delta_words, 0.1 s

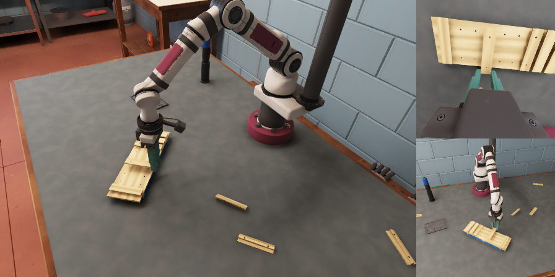R -135 632 602, 0 100 0, 17 0 99, 22. Camera 685, 3 66 75, 100 -4 0

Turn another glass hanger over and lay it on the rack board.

R down 2 close 6
